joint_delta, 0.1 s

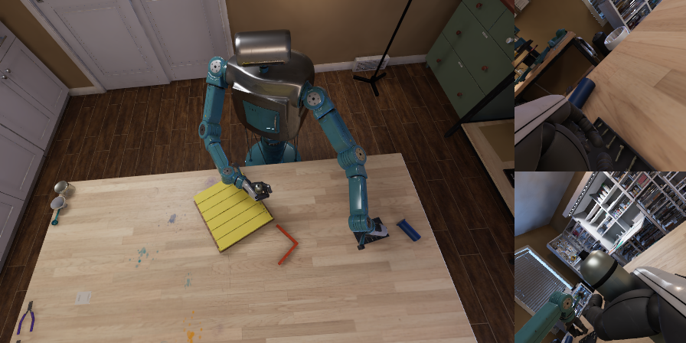R joints 60 -1 -59 66 121 -34 11, 488 223 201, -55 83 0, 83 55 -2, 0, tips 35 63 103, 20 37 69, 5 36 68. L joints 51 54 -25 50 17 -95 99, 440 695 30, -3 3 -100, 49 -87 -4, 3, tips 18 -34 106, 18 -60 108, 6 -43 74. Torso joints 235. Base. Camera 850 386 1157, -38 -25 -89, -44 90 -6

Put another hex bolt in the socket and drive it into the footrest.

R491496507491506494488500t499501499i501508488m499510488 L498488495470493537493500i500500500m500500500 B500500500
